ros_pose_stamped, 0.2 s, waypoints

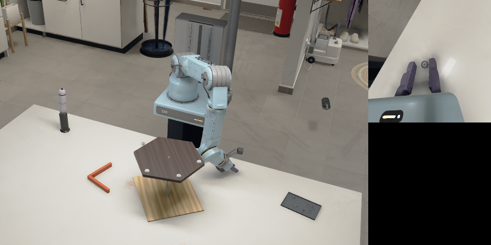R 337 371 15, -47 56 -68, 77 64 0, 28. Base. Camera 1853 623 1266, -79 -27 -56, -36 93 6
pose: {position: {x: 0.3374, y: 0.3707, z: 0.0151}, orientation: {x: -0.387, y: -0.831, z: -0.169, w: 0.362}}
gripper: {position: 0.0278}
base: {forward: 0.0000, left: 0.0000, turn_left: 0.000}

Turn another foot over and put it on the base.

pose: {position: {x: 0.3375, y: 0.3706, z: 0.0152}, orientation: {x: -0.386, y: -0.831, z: -0.172, w: 0.361}}
gripper: {position: 0.0175}
